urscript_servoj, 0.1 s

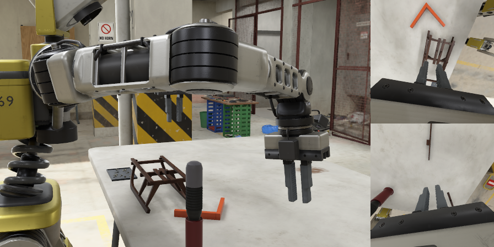R joints 102 59 -111 98 -92 80 5, 468 -334 187, 6 -10 -99, 54 -83 12, 17. L joints 85 53 -72 118 -86 103 -25, 381 201 267, 0 -1 -100, -100 0 0, 21. Torso joints 422. Base. Camera 24 -956 447, 32 93 -16, 95 -32 0
servoj([1.7887, 1.0273, -1.9304, 1.7024, -1.5989, 1.3997, 0.0873]) # right
rq_move(216) # right
servoj([1.4864, 0.9225, -1.2578, 2.0584, -1.4998, 1.7995, -0.4319]) # left
rq_move(207) # left
set_torso([0.422])
set_base([0.000, 0.000, 0.0000])

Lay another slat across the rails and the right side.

servoj([1.6924, 0.8698, -1.9437, 1.5443, -1.6368, 1.3232, 0.2302]) # right
servoj([1.4951, 0.9148, -1.2564, 2.0541, -1.4902, 1.8144, -0.4281]) # left
set_torso([0.423])
